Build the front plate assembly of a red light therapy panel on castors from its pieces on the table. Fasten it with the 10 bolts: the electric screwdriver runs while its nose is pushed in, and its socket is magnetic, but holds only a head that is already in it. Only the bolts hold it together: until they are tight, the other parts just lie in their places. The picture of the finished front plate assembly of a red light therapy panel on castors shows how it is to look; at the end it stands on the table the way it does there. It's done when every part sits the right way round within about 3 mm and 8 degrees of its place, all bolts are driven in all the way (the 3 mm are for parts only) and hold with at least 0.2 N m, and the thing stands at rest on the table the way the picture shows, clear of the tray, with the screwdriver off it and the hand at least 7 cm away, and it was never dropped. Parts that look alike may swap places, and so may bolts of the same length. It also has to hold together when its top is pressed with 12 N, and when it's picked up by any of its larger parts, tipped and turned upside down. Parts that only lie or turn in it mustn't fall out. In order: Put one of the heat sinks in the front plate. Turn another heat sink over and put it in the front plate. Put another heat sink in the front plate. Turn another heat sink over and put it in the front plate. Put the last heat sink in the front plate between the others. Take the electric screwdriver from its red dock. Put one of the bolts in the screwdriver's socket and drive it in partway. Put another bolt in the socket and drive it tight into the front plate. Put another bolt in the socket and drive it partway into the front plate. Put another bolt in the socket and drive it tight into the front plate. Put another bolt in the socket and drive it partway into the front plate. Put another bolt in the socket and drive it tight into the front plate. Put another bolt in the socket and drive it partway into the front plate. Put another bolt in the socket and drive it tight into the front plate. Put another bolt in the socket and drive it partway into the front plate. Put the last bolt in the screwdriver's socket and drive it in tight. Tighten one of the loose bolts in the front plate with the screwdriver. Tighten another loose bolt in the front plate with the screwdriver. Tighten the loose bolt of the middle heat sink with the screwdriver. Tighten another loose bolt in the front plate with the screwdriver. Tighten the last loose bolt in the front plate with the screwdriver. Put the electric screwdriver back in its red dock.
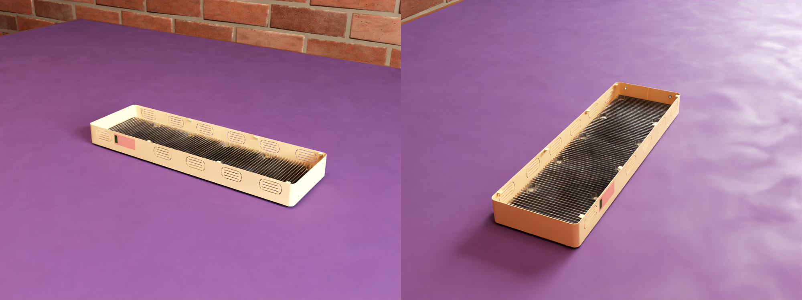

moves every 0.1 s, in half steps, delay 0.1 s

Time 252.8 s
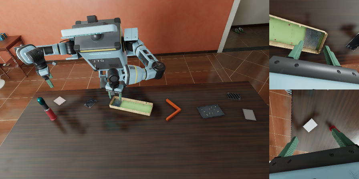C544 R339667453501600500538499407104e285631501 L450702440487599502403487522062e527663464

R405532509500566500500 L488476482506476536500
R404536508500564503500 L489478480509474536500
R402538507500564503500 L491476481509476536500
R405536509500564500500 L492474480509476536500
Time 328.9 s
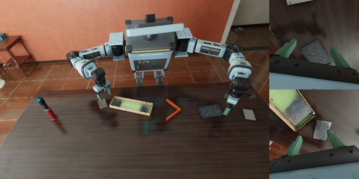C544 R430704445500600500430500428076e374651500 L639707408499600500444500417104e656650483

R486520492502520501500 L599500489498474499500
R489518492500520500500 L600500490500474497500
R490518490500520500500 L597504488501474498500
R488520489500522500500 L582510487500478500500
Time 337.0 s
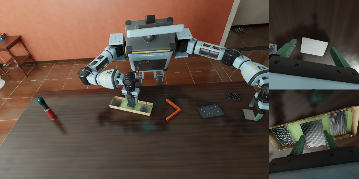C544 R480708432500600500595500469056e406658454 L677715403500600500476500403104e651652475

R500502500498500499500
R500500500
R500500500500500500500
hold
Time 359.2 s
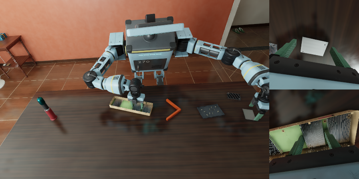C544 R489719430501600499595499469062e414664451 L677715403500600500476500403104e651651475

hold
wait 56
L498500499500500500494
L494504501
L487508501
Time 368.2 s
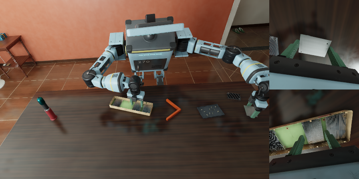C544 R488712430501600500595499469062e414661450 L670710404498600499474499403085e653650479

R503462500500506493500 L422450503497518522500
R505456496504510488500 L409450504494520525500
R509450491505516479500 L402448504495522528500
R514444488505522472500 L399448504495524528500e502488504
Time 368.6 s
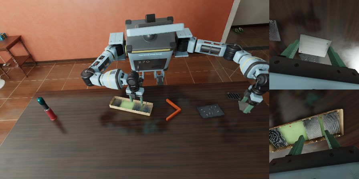C544 R489703429506600500594494465062e412658451 L654699404483598497463491408085e655647483

R516440487506524467500 L400448503495524528500
R516438487507526466500 L403448502495522528500
R516438487510528465500 L403448502495522528500
R518436486508528464500 L406446502492522529500
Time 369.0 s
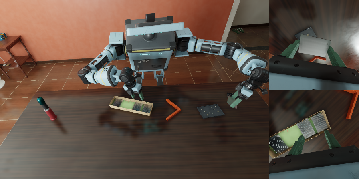C544 R492690427529596501582476448062e407656454 L632687405462593498450478416085e655646483

R515436486510526465500 L407448503490520527500
R514434488511524466510 L409448504488518528500
R515434486514524466500 L409446504486518527500
R516434484518522464500e486498510 L407444503485518528500e497494493
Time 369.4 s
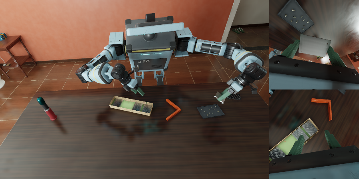C544 R496675423553585500561461431069e402656458 L612675406444583499444461427085e655646481

R516436484518520464500 L407446503485516528500
R515432486520520465500 L406446505483516527500
R515432486520518465500 L406446505483516527500
R513434485523518465500 L407446503485516528500
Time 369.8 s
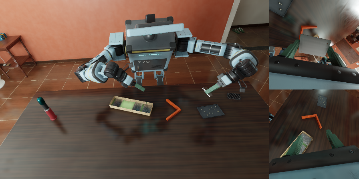C544 R499660420574567500537459417072e400656459 L591663407428569498445442440085e653645479

R510432485523516465500 L407444503483516527500
R509432487523512465500 L407446503482514526500
R509432487525510464500 L408446506480512528500
R510432485527508465500 L411446505480510528500e483504476
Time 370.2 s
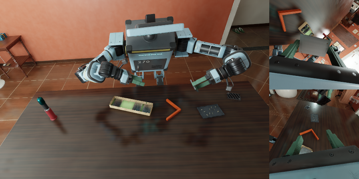C544 R501645417589545500517467407072e400658460 L570651408415553500453424455085e650646473

R509430484527508465500 L409446504480508528500
R508430486527508465500 L410446503478506528500
R509434487526508467500 L407446503478506528500
R511442488524506470500e509506494 L409446504478506528500
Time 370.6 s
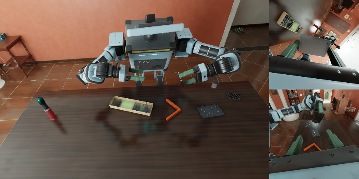C544 R503630414598520501504485401072e403661458 L550639409406534499468410471085e645648467

R514454490517504476500 L409446504478506528500
R520468492512504484500 L411446505478506528500
R522482496507502490500 L418448505480504525500
R523492499 L431456505482504522500
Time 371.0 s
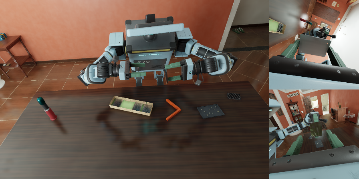C544 R506619411600502499499499400072e405662456 L529627410401513500487402488085e636651458

R520498499 L449464503486502517500
R513500499 L467478501492502511500
L483488500495502507500
R502500501
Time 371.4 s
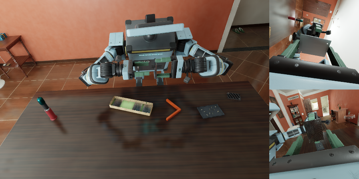C544 R510618411600500499499500400072e408662454 L517619411400501501499400499085e628653452

hold
hold
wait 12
R500500500500500500496
R503500500
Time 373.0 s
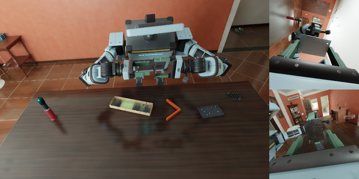C544 R510618411600500499499500400072e408662454 L517619411400500502500400500085e627654451

R507500500
R514502500
R519502501502500501500
R522500501
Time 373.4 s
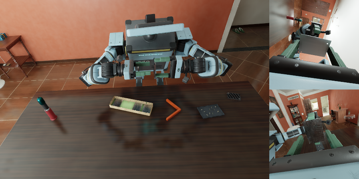C544 R512618411600500499499500400068e409662454 L517619411400500502500400500085e627654451

R522500501499502502500
R517502500499502502500
R513502499
hold
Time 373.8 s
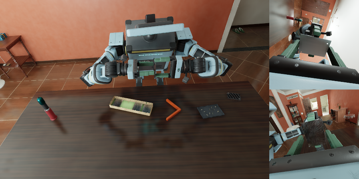C544 R517619411600501498498500400068e411660452 L517619411400500502500400500085e627654451

hold
R500500500500500500477
hold
hold
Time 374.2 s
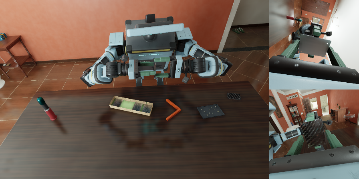C544 R517619411600501498498500400061e411660452 L517619411400500502500400500085e627654451

L500500500
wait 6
L500500500500500500514
L500500500500500500511
hold
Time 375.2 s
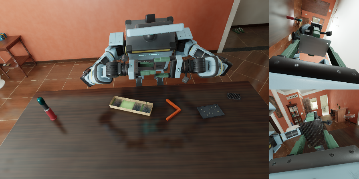C544 R517619411600501498498500400056e411660452 L517619411400500502500400500091e627654451

hold
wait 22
R497500500 L501500498
R494500501 L506500499
R492500501 L514500500
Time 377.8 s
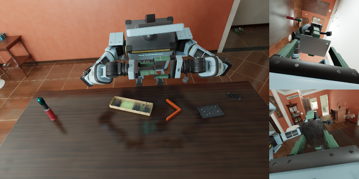C544 R517619411600501498498500400056e411660452 L517619411400500502500400500096e627654451

R487500501 L526500501
R481502499502500501500 L538502502501498498500
R477508501507500505500 L549506503502498497500
R475518504510502510500 L557516506506498492480
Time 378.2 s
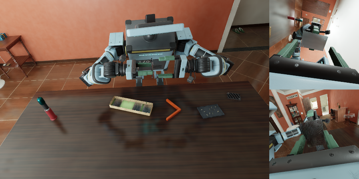C544 R514619411600502498498501400056e409661453 L524619411400500501500400499096e630654454

R474530509517504514500 L565528512510498485500e549488542
R476538510523506519500 L572538516515498482500
R478548514529506525500 L578548521519496477500
R478556514532506528500 L584558523521494473500
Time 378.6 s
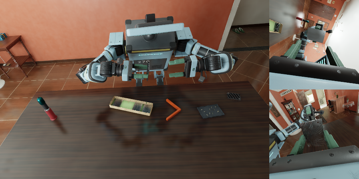C544 R508626413599514496494515401056e403658457 L539626414401512499488401490076e641653462

R477556515534506529500 L587560522522494472500
R478556514534508529500 L587560520522496472500
R478554514532512528500 L589558519521496471500
R478554514530514526500 L588558521521494471500
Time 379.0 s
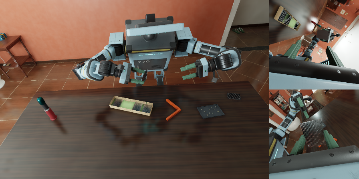C544 R503639416593536497483537409056e398653461 L558639419405532499469409473076e651650476

R477556515530514526500 L589556524521492471500
R477554515529516528500e486474512 L586556524521492471500
R475554514529518528500 L587556522520490472500e521488549
R475554514526520528500 L589556524518486471500
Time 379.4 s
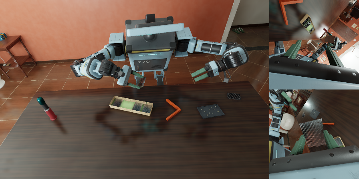C544 R498651420584555497463552423056e394648464 L577652424415552500453423457076e657648487

R477552515526520528500 L589554524516484470500
R476552517528520527500 L586556524517484473500
R474552516525524527500 L588556521517484473500
R475552514522526528500 L588554518516486470500
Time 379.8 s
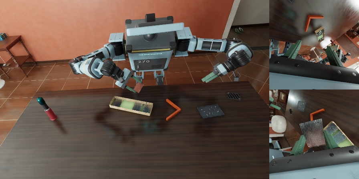C544 R493663423570571497441556442056e393644466 L597664429428569498445440442076e662646499

R475552514520526527500 L589554519516484470500
R474552516519526528500 L591554520515484472500
R472552515519528528500 L591554520514482473500
R474552513518530527500 L593556521512480472500
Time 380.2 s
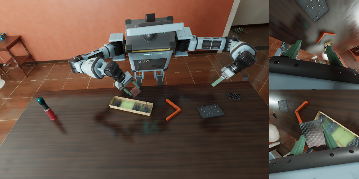C544 R487675427553585497420549465056e392642467 L617676433445583499442461429076e663646506

R474550513515530528500 L591556523511480471500
R474550516515530528500 L593554521508480471500
R472550515512530528500 L591554520506478470500
R472550515509532529500e510490490 L589554519505478469500
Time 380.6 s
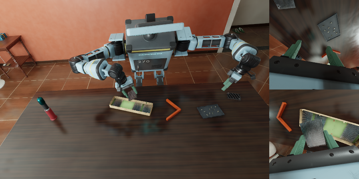C544 R481686430534594498406533490056e394641465 L638688438464593498448478417076e664645514

R472548515508532527500 L588552518505478472500
R473546518508532527500 L589550519505478472500
R476544517506532526500 L585548521505480472500
R478546514505528523500 L578550521506480475500
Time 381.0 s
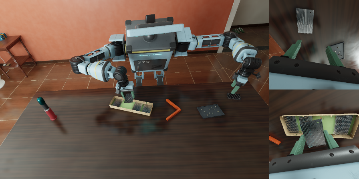C544 R475697433513599498402513516056e396640463 L657699442485599498459492409076e664645520

R483544510504520518500 L567550516504484481500
R488538506504514512500 L551548511503488485500
R493530503503508507500 L530542509503492490500
R497522500500504503500 L514532505
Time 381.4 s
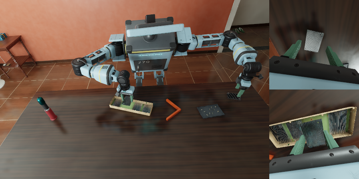C544 R472706435500600500405500530056e399642460 L670710445499600500469500405076e664644521

R499514502 L504522501
R500508500 L500514500498500499500
hold
hold
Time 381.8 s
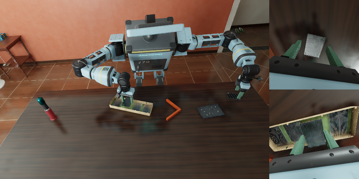C544 R472709435499600501405499531056e399644460 L672715446500600500470500405076e665644521

hold
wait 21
R500504500
R500508500
R500510500
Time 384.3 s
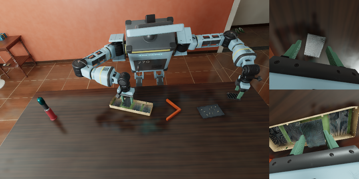C544 R472709435500600501405499531056e399644459 L671715446500600500470500405076e665644521

R500510500
R500510500
R500512500
R500512500
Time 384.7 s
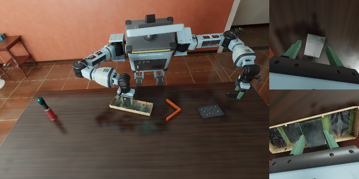C544 R472712435500600501405499531056e399645459 L671715446500600500470500405076e665644521

R500512500
R500512500
R500512500
R500510500
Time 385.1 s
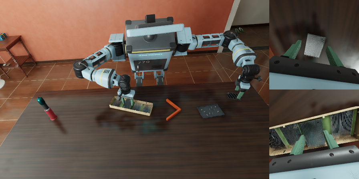C544 R472714435500600501405499531056e400647459 L671715446500600500470500405076e665644521

R498510499
R498510499
R497510500
R496510502
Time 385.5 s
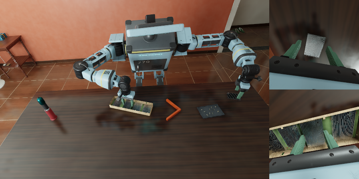C544 R471717435500600501405499531056e400648459 L671715446500600500470500405076e665644521

R496508502
R493504503
R490502503
R489500505
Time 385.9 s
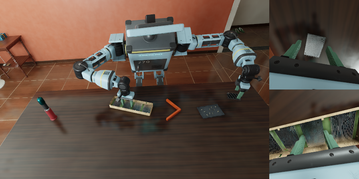C544 R470718436500600501405499531056e399649460 L672715446500600500470500405076e665644521

R489500505
R488500504
R489500502
R490500503
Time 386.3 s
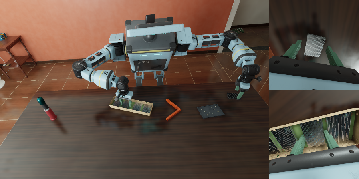C544 R468718437500600500405499531056e397649462 L671715446500600500470500405076e665644521

R489500505
R489500505
R490498503
R490498503
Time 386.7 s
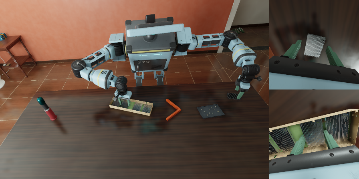C544 R465718437500600501405499531056e395649464 L671715446500600500470500405076e665644521

R494500501
R501502498
R504502498
R503502500
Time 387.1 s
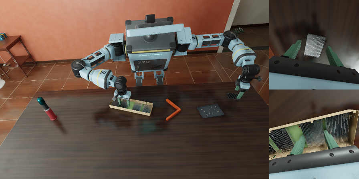C544 R465718437500600501405499531056e394649465 L671715446500600500470500405076e665644521

hold
R500502500500500500514
R500502500500500500506
hold
hold
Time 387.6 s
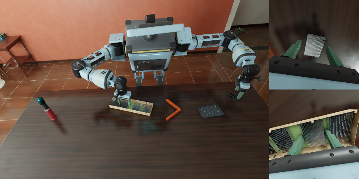C544 R465719437500600501405500531065e394649464 L672715446500600500470500405076e665644521

hold
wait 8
R500494500
R502486501
R503484500
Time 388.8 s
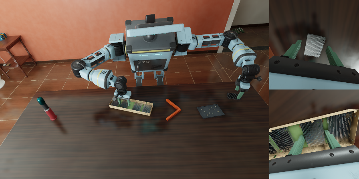C544 R465718437500600501405500531062e394649464 L671715446500600500470500405076e665644521

R504484498e503486495
R512488496 Le500500500
R521490495500500500460
R526494491500500500460
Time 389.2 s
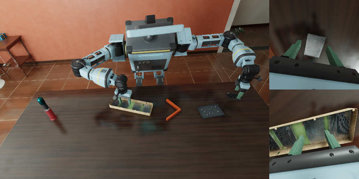C544 R467714437500600500405500531062e395647463 L671714446500600500470500405076e664645521

R530502492500500500460
R532502489500500500462
R531502490
R525504493
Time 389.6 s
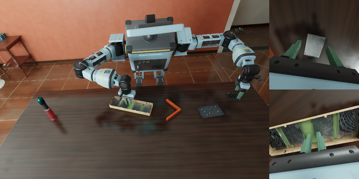C544 R474714435500600501405499531009e401646458 L671715446500600500470500405076e665644521

R518506496
R510504497
hold
hold
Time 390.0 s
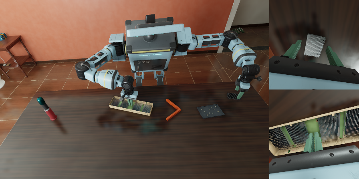C544 R477715434500600501405499531005e404647455 L671715446500600500470500405076e665644521

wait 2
R500502500
R500504500
R498506499
R498510499
R494514501
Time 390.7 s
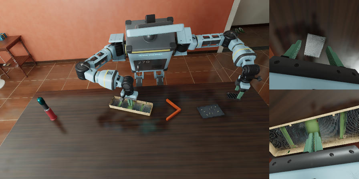C544 R477716434500600501405499531005e404647455 L672715446500600500470500405076e665644521

R492512501
R490508503
R489504505
R488500504
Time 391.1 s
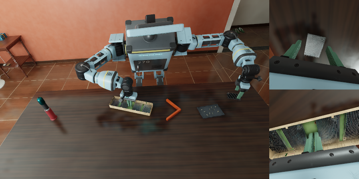C544 R475719434500600501405499531005e403649456 L671715446500600500470500405076e665644521

R488500504
R489500505
R492500504
R494500501
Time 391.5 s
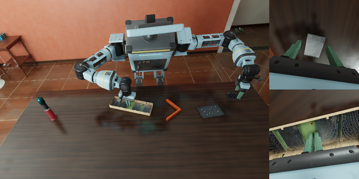C544 R473719435500600501405500531005e401649458 L671715446500600500470500405076e665644521

R497500500
R500500500
R508500499
R515500496
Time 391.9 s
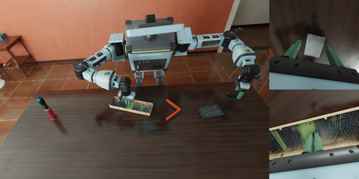C544 R472719435500600501405499531005e400649459 L671715446500600500470500405076e665644521

R519500494
R520500492
R520500492
R520498492
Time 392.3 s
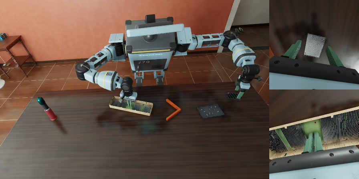C544 R476719434500600501405499531005e403649456 L672715446500600500470500405076e665644521

R516498494
R515500496
R512502496
R511502495
